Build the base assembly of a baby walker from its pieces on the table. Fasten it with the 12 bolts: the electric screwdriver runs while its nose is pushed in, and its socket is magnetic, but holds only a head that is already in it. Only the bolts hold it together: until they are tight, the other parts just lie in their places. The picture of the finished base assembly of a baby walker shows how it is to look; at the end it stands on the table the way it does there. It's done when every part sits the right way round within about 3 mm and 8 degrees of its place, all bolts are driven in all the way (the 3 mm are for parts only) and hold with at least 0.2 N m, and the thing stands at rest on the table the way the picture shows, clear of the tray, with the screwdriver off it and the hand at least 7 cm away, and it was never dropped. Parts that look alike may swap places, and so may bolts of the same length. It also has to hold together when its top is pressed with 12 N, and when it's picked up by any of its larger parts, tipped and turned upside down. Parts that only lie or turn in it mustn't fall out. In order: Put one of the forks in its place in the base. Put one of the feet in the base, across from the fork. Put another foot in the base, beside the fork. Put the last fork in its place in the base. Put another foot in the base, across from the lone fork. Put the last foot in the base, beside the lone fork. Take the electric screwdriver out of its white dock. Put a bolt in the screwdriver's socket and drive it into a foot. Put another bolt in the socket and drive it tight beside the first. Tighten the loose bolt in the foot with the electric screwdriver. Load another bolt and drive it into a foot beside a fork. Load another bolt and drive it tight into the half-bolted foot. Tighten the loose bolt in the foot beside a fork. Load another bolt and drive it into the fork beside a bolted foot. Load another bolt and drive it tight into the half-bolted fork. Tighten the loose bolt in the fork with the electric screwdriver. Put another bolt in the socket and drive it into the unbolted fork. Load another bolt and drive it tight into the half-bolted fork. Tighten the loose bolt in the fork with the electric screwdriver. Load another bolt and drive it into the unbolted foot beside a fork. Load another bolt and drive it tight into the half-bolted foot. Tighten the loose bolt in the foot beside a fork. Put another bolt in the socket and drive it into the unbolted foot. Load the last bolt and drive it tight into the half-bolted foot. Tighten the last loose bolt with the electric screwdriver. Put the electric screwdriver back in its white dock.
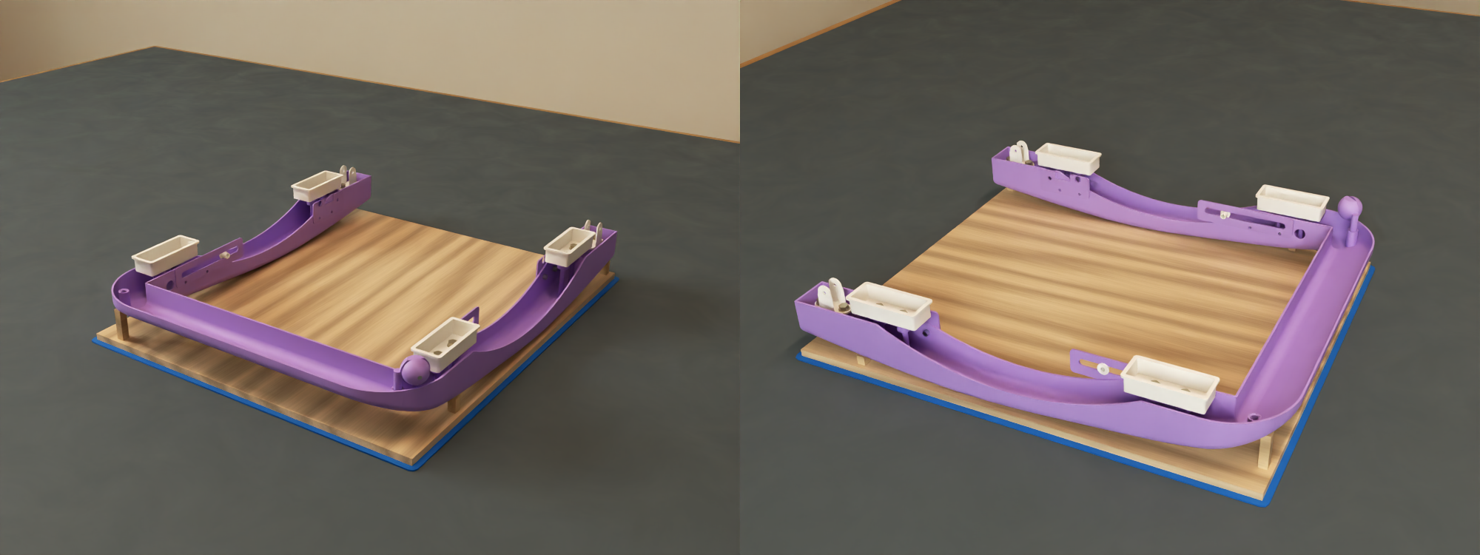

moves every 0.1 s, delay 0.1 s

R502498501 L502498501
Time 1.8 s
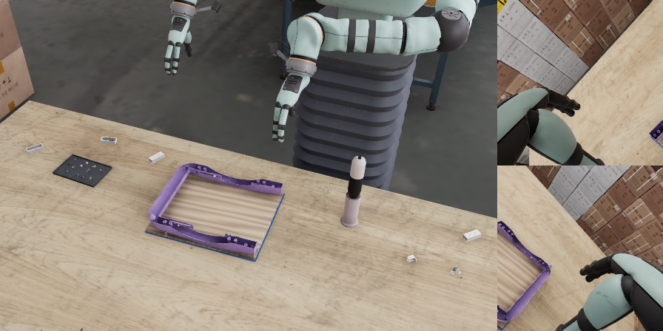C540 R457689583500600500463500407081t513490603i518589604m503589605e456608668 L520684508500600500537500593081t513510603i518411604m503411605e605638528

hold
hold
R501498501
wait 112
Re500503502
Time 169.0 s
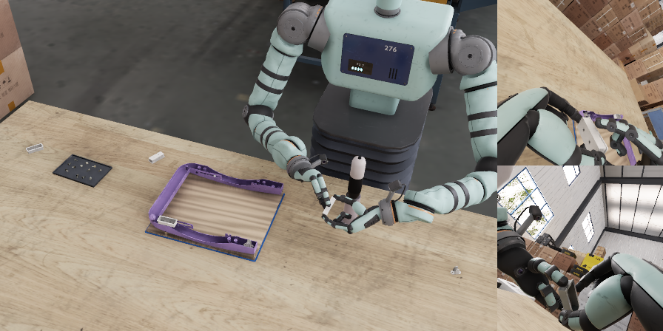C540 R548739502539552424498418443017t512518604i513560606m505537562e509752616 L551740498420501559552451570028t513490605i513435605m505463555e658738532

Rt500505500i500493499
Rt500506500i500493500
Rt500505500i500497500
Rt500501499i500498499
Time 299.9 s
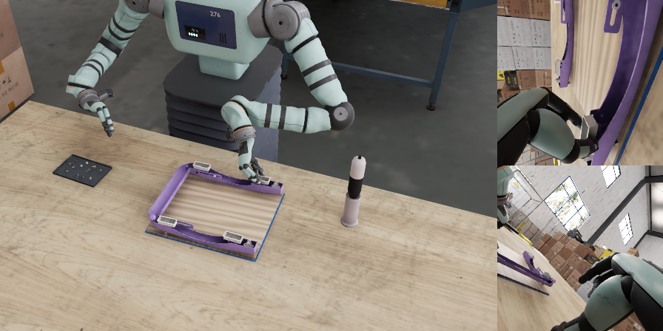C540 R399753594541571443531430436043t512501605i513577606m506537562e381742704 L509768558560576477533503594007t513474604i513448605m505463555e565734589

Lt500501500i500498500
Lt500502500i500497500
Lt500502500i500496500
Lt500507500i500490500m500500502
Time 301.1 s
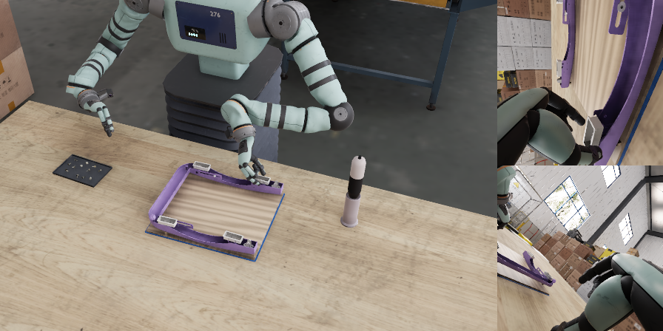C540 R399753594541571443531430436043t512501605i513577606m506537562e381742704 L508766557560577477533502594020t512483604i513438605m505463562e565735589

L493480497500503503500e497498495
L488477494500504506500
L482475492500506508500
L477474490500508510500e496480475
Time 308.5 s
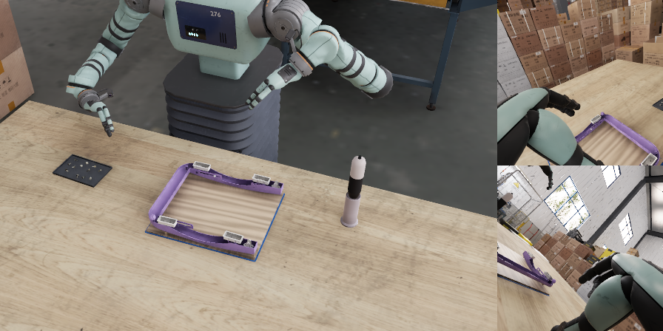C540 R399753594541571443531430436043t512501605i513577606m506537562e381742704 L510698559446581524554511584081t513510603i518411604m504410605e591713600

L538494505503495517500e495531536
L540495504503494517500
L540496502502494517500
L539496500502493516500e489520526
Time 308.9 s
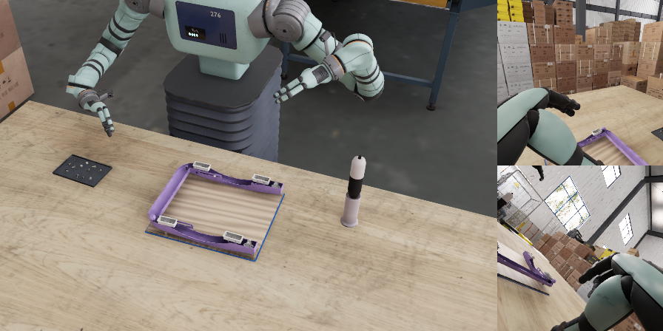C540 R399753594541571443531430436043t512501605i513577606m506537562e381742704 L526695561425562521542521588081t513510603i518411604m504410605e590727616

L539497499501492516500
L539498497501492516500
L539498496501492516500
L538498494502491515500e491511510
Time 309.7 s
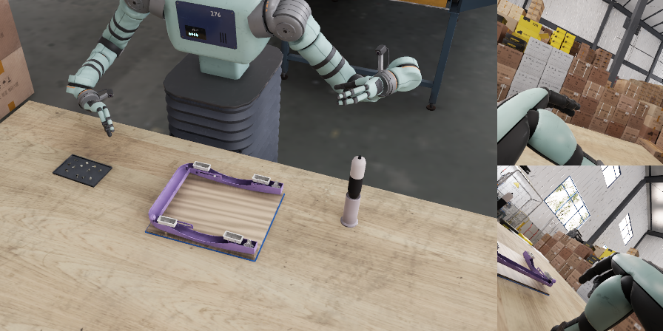C540 R399753594541571443531430436043t512501605i513577606m506537562e381742704 L560694554402520499505528596081t513510603i518411604m504410605e582738630

L533520485504489511500
L531528486505490509500
L529536488506490506500
L526541489506490504500e487509500
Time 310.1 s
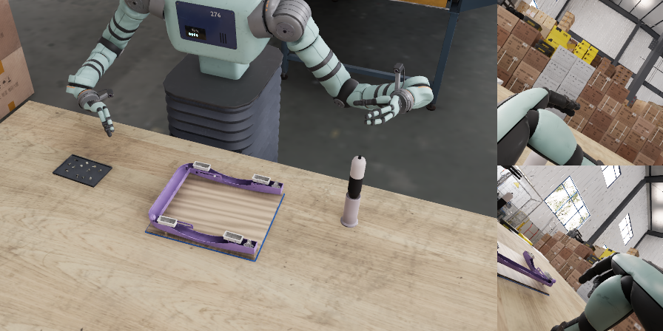C540 R399753594541571443531430436043t512501605i513577606m506537562e381742704 L574704547401506485486520597081t513510603i518411604m504410605e577742629

L522545491506491504500
L520546493506492503500
L521546493506492503500
L520545491506491503500e490506492
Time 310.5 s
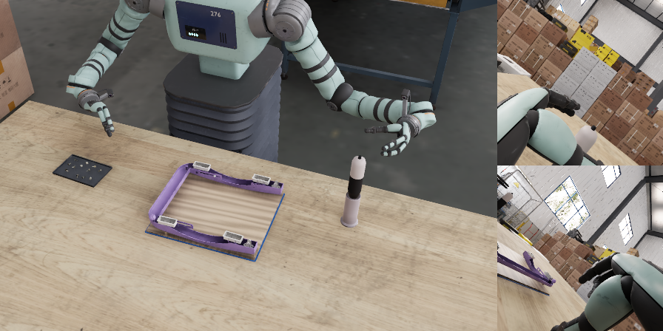C540 R399753594541571443531430436043t512501605i513577606m506537562e381742704 L586727542404501471471509595081t513510603i518411604m504410605e572746629

L515540490505492502500
L508534490504493502500
L501525490504495501500
L496515491503497500500
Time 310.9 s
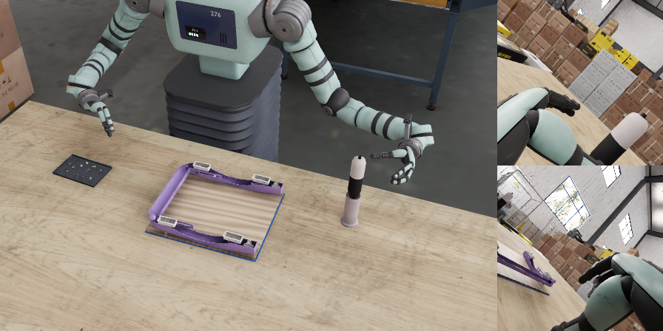C540 R399753594541571443531430436043t512501605i513577606m506537562e381742704 L590742538407499462462503593081t513510603i518411604m504410605e568748626

L493506493501498500500
L492500496
hold
hold
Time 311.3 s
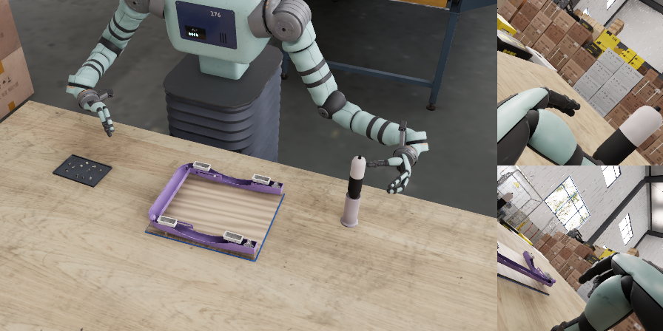C540 R399753594541571443531430436043t512501605i513577606m506537562e381742704 L588745535408500460460501592081t513510603i518411604m504410605e566749624

hold
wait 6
Le505498506
Le518492517
L500498501e527485524
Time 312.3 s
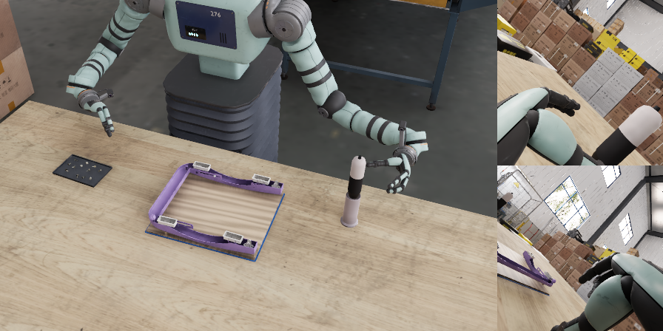C540 R399753594541571443531430436043t512501605i513577606m506537562e381742704 L588745535408500460460501592081t513510603i518411604m504410605e566749625

Le530481523
Le530478520
L500499501e529476516
Le524477511
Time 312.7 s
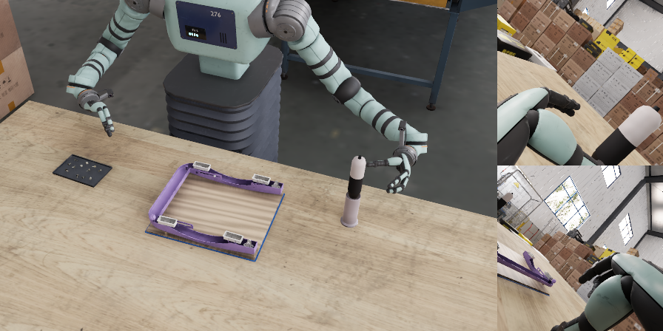C540 R399753594541571443531430436043t512501605i513577606m506537562e381742704 L588745535408500460460501592081t513510603i518411604m504410605e579741635

L500499501
hold
hold
hold
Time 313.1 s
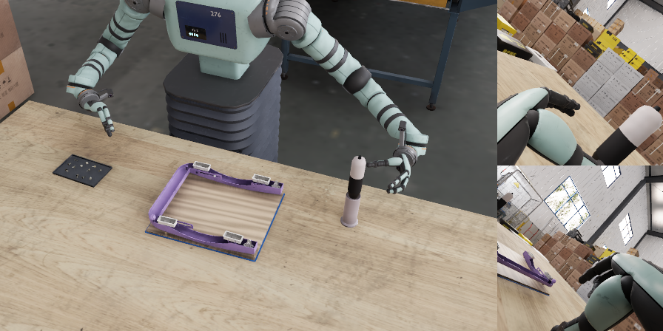C540 R399753594541571443531430436043t512501605i513577606m506537562e381742704 L588745535408500460460501592081t513510603i518411604m504410605e585735637

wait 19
L498498500
L495498498
L490498496e495505499
L484498495501500500500e491509499
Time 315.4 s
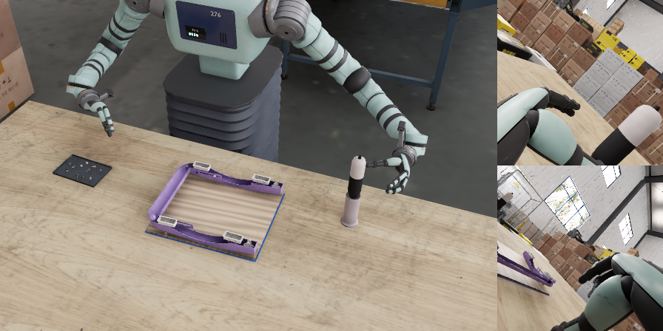C540 R399753594541571443531430436043t512501605i513577606m506537562e381742704 L587745534408500460460501592081t513510603i518411604m504410605e585735637

L478497493e486513498
L474497490e482515496
L472497489e484513495
L471497489
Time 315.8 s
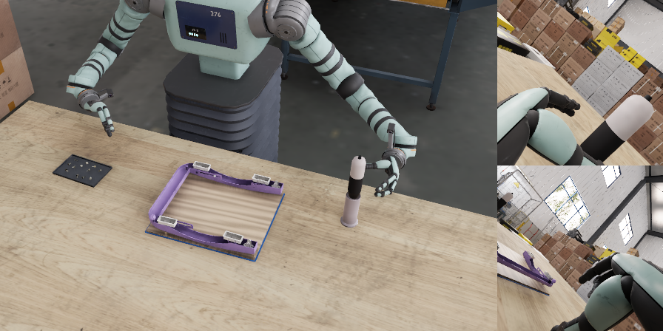C540 R399753594541571443531430436043t512501605i513577606m506537562e381742704 L578744531408500460460500592081t513510603i518411604m504410605e579741636

L473497490
L477498492
L481499494
L485498495
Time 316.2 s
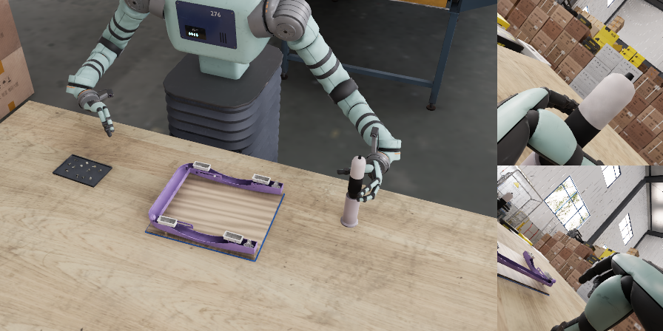C540 R399753594541571443531430436043t512501605i513577606m506537562e381742704 L566744526408500460460500592081t513510603i518411604m504410605e575744634

L489497496
L492498497
L495499499
L497499500
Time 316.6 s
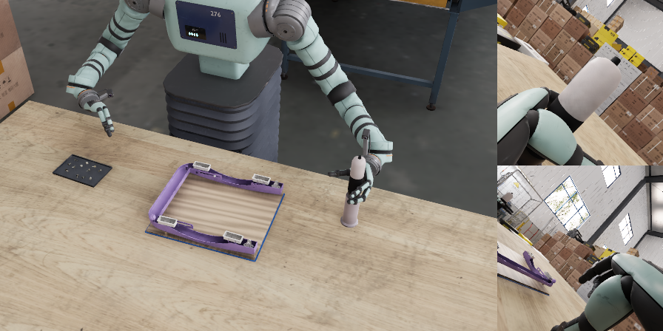C540 R399753594541571443531430436043t512501605i513577606m506537562e381742704 L561744523408500460460500592081t513510603i518411604m504410605e574745633

hold
hold
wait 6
Lt500494501i500502500m500502500
Lt500491501i500505501m500505500
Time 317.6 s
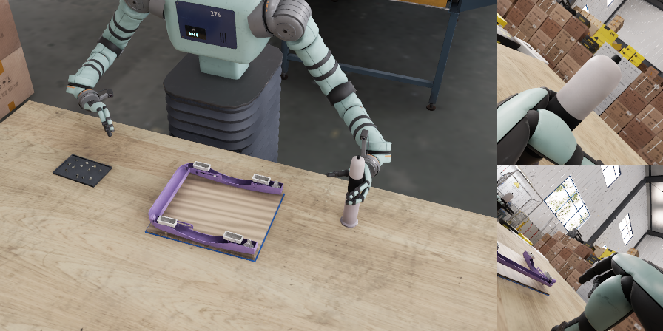C540 R399753594541571443531430436043t512501605i513577606m506537562e381742704 L560744523408500460460500592081t513510603i518411604m504410605e573745633

Lt500492501i500506501m500505500
Lt499494500i500507500m500505500
Lt499494500i500506500m500505500
Lt500495500i500505500m500505500
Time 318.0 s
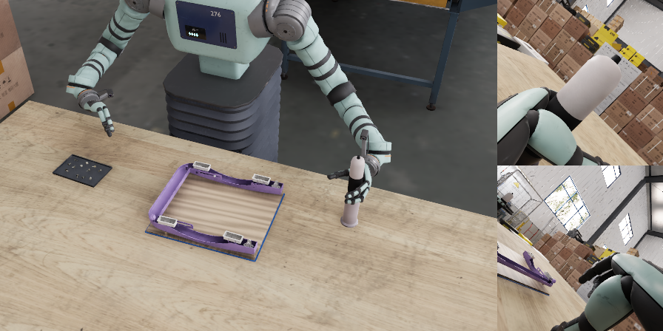C540 R399753594541571443531430436043t512501605i513577606m506537562e381742704 L560744523408500460460500592072t513501604i518418605m504416605e573745633

Lt500494500i500506500m500505500
Lt500494500i500506500m500505500
Lt500494500i500505500m500505500
Lt500495500i500506500m500505500
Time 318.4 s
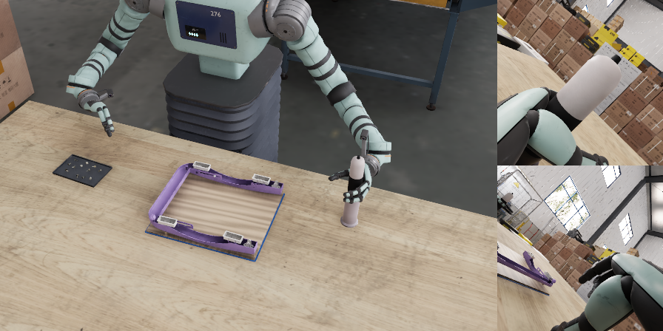C540 R399753594541571443531430436043t512501605i513577606m506537562e381742704 L560744523408500460460500592056t513493604i518426605m504423605e573745633

Lt500496500i500506500m500505500
Lt500496500i500505500m500505500
Lt500496500i500505500m500505500
Lt500496500i500505500m500505500
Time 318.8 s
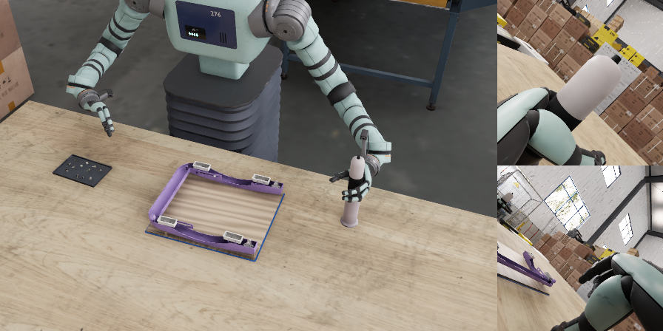C540 R399753594541571443531430436043t512501605i513577606m506537562e381742704 L560744523408500460460500592046t513489604i518432605m504428605e573745633

Lt500496500i500505500m500505500
Lt500496500i500505500m500505500
Li500505500m500505500
Lt500496500i500505500m500505500
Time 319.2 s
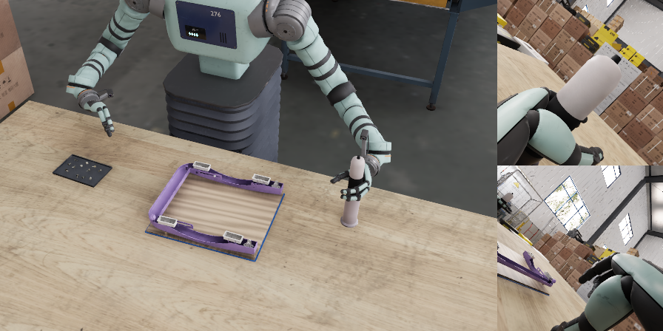C540 R399753594541571443531430436043t512501605i513577606m506537562e381742704 L560744523408500460460500592034t513484604i518439605m504435605e573745633

Lt500496500i500505500m500505500
Lt500496500i500505500m500505500
Lt500501500i500505500m500505500
Li500505500m500505500
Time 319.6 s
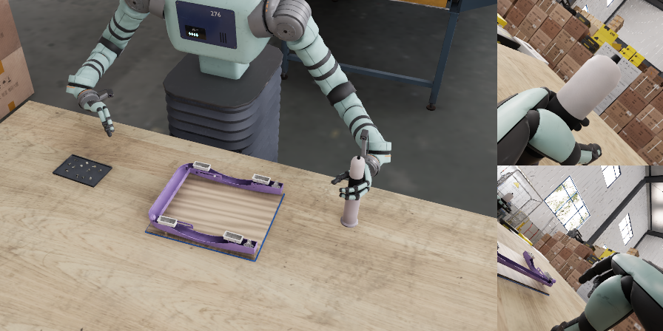C540 R399753594541571443531430436043t512501605i513577606m506537562e381742704 L560744523408500460460500592026t513480604i517444605m504440605e573745633

Li500505500m500505500
Li500505500m500505500
Li500505500m500505500
Li500505500m500505500
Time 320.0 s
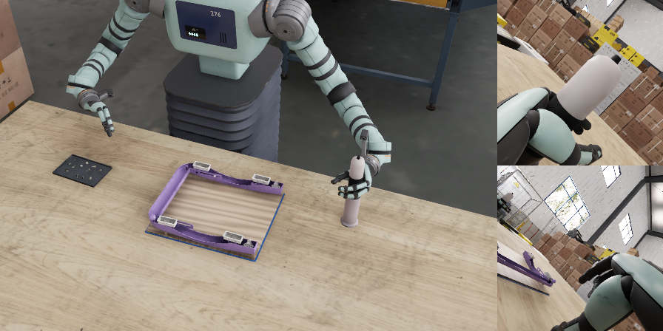C540 R399753594541571443531430436043t512501605i513577606m506537562e381742704 L560744523408500460460500592021t513482604i517450605m504446605e573745633

Li500506500m500505500
Li500500499m500505500
Li500499499m500505500
Lm500505500
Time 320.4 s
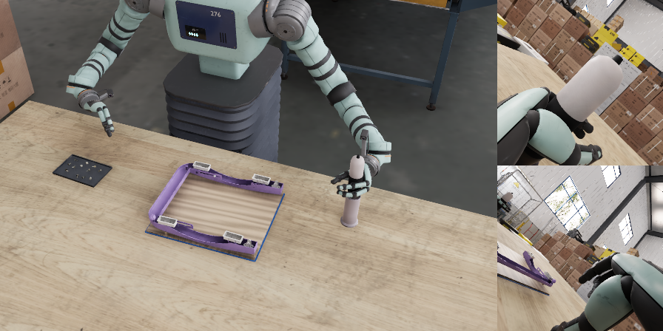C540 R399753594541571443531430436043t512501605i513577606m506537562e381742704 L560744523408500460460500592017t512483604i518455606m504452605e573745633

Lt501490498i500506498m500502498
hold
Li500506499m500500499
Lt500495499i500504499
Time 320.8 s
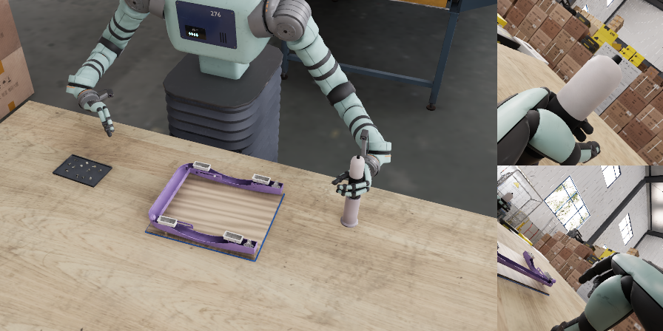C540 R399753594541571443531430436043t512501605i513577606m506537562e381742704 L560744523408500460460500592007t513476603i518458604m504457604e573745633

Lt500496500i499504499m500501500
Ri500501500 Lt500494500i499505499m500502500
Rt500497500i500504500 Lt500494499i499505499m500502500
Rt500493500i500508499 Lt500493498i500507498m500503499
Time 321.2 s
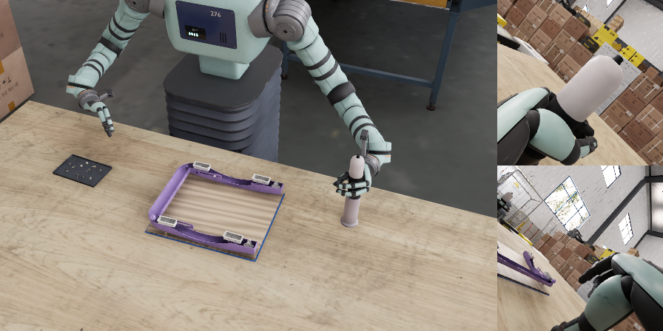C540 R399753594541571443531430436043t512501605i513577606m506537562e381742704 L560744523408500460460500592001t513472603i517461604m504457604e573745633

Rt500490499i500510498 Lt501493498i499509496m500503499
Rt500491498i500508498 Li499511495
Lt501494499i498511495
Lt501492498m500501500
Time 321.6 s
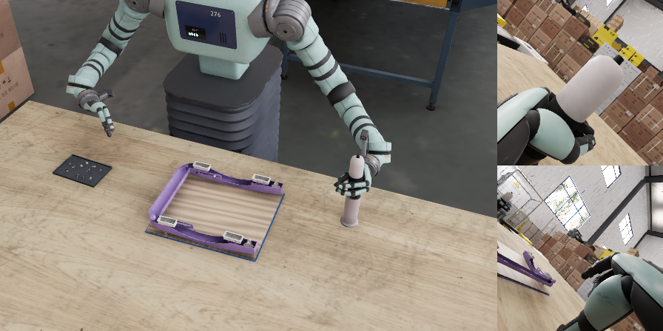C540 R399753594541571443531430436059t512491603i513588604m506537562e381742704 L560744523408500460460500592000t513470602i518461604m504461603e573745633

Lt501491497m500501499
Lt502490497i495509496m500502499
Lt502490497i495510495
Lt502490497i495512494
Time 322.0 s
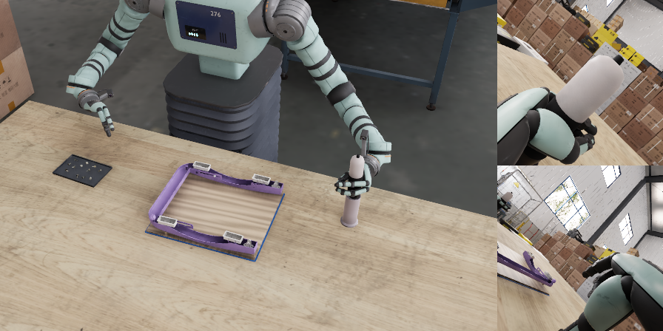C540 R399753594541571443531430436061t512489603i513589604m506537562e381742704 L560744523408500461461500592000t513468601i520460605m504462603e573745633

Li497514493
Lt503488496m500502499
Lt503487496i498514493
Lt503487495i498515492
Lt503486495m500502499
Li498517491m500503498
Lt504485494
Lt504484493i498518490
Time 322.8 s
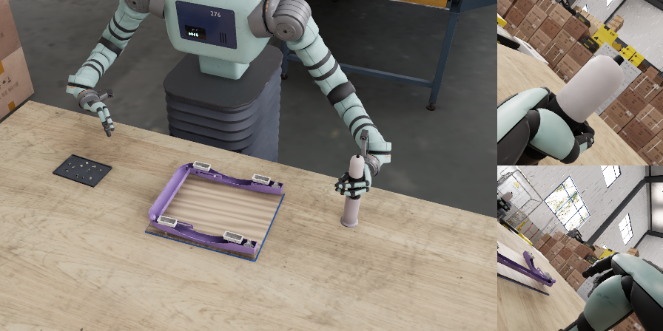C540 R399753594541571443531430436061t512489603i513589604m506537562e381742704 L560744523408500460460500592000t513467601i517461604m503463602e573745633

Lt504484493
Li498519489
hold
hold
Lt504485494
hold
hold
hold
Li498519489
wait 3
Rt501508501i500491500 L500498501
Rt501513497i500483491 L500497501
Rt500517489i500483487 L500495501
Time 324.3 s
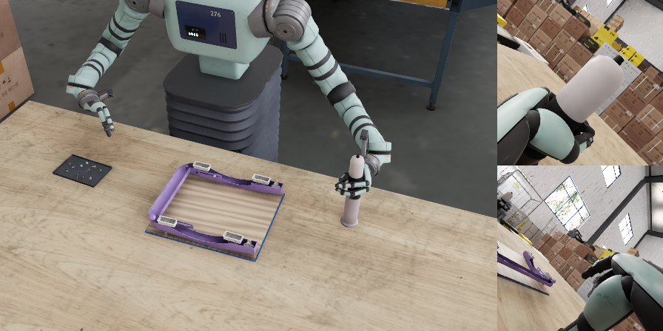C540 R399753594541571443531430436054t513494603i513583604m506537562e381742704 L560744523408500460460500592000t513466601i517461604m503463602e573745633

Rt500513488i500489489 L500492501
Rt500510491i501491495 L499488502
Rt501511496i501490499 L499484502
Rt501510498i501488500 L500480501i498520488
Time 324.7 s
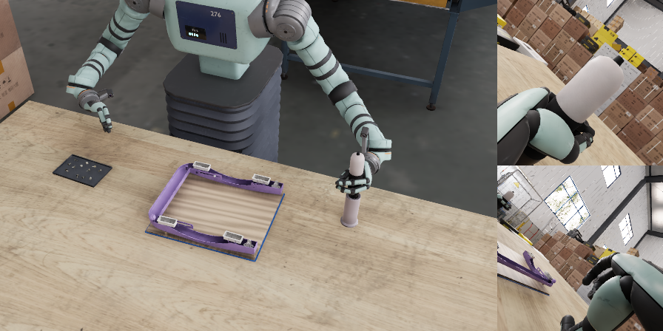C540 R399753594541571443531430436028t513511592i513565592m506537562e381742704 L560741523408500460460500592000t512466601i517462604m503463602e574744634

Rt501511499i501488500 L500476501
Rt501508500i501495500 L501472501
Ri501495500 L501469501
Rt501505500 L500467501t505486494
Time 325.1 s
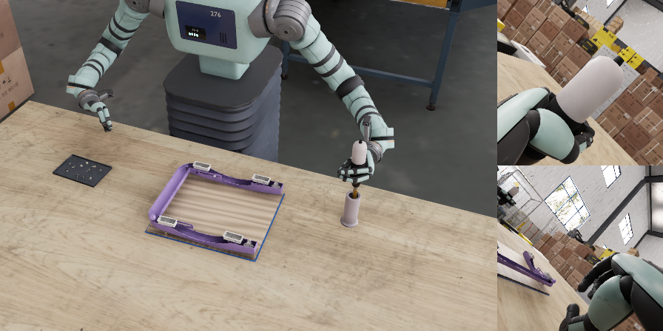C540 R399753594541571443531430436010t514523591i515554592m506537562e381742704 L560731523408500460460500592000t512466601i517462604m503463602e580740634

Rt500499499i500498499 L499466501t505486495
Rt500502497i501492496m500500499 L499468501
Rt501509495i503487493m500500497 L499472500
Rt501515493i503485491 L499478500
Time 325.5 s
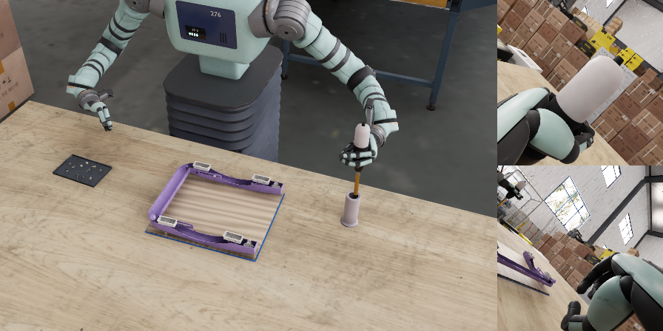C540 R399753594541571443531430436004t514526589i516547590m506537561e381742704 L560718523408500460460500592000t513467601i517462604m503463602e587732634

Rt502512495i501491495m500500497 L500486501
Rt500497502i498510505m500500503 L500491501
hold
Rt499496503i498508504
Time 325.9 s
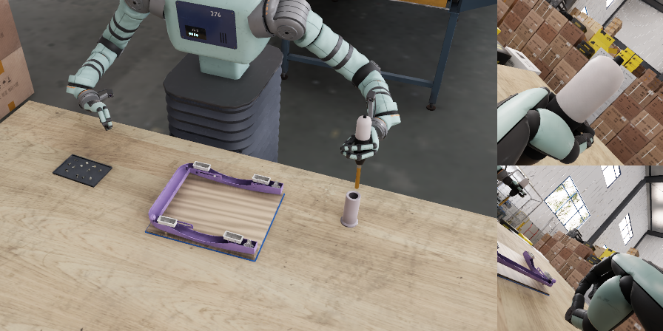C540 R399753594541571443531430436000t515532588i516545589m506537561e381742704 L560713522408500460460500592000t513467601i517462604m503463602e591728634

Rt500498502
L499497502501500499500
Rt500500501
Li498520487
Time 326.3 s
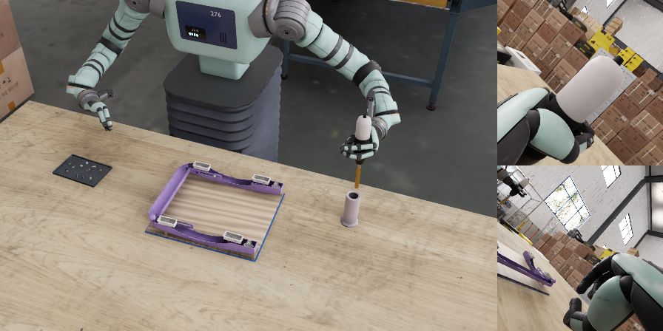C540 R399753594541571443531430436002t515528590i515550592m506537562e381742704 L560713523408500460460500592000t513467601i517462604m503463602e591728634

hold
Li498520487
Li498520487
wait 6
Lt506485494
hold
hold
hold
hold
Li498521487
hold
hold
Li498521487
Lt506486495
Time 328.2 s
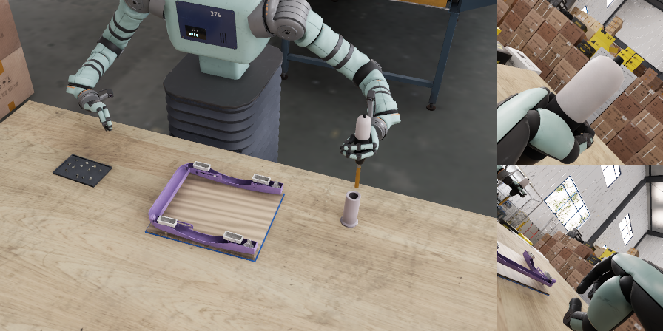C540 R399753594541571443531430436002t515529591i515550592m506537562e381742704 L560713523408500460460500592000t513467601i517462604m503463602e591728634

hold
hold
hold
hold
hold
hold
hold
hold
hold
Li498522486
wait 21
Lt505486495i498522485
hold
B507502500
Lt506485495 B519504500
Li498521486 B525505500
L498502493 B520505500
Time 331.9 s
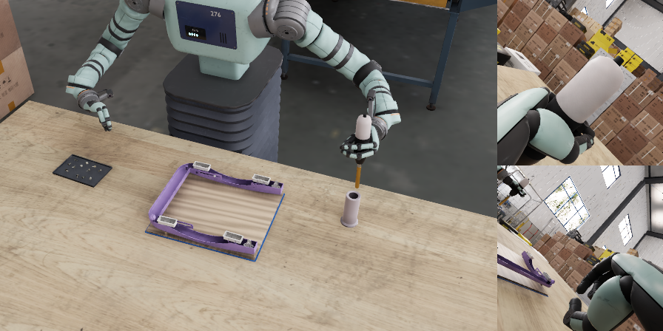C540 R399752592541570442531429436002t515529591i515550592m506537562e380742700 L560712521408500460460500592000t512468602i517464603m503464602e591728630

Lt507484494
R501496506500500500500
hold
hold
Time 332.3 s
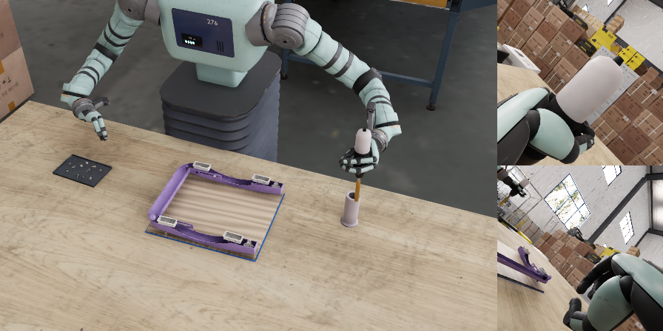C540 R398753584541571443531430435002t515529591i515550592m506537562e379742696 L558714512408500460460499592000t512468602i517463603m503464601e590728625

hold
hold
hold
hold
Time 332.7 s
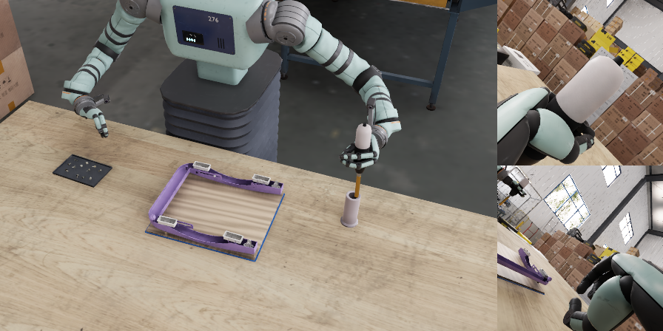C540 R398753585541571443531430435002t515529591i515550592m506537562e379742695 L558713513408500460460500592000t512468602i517463603m503464601e590728625

hold
hold
hold
L499498500
